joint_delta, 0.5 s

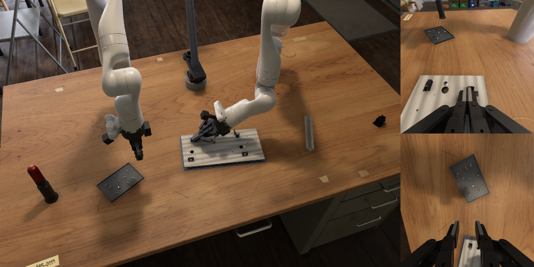R joints 3 18 6 112 -2 49 -86, 431 -341 172, 0 0 -100, -100 0 0, 30. L joints 31 51 2 118 -100 51 166, 342 -102 49, -16 -77 -62, -98 20 1, 0. Camera 1155 -357 1109, -60 20 -77, 31 95 0

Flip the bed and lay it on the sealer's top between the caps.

L498498501502502501499509
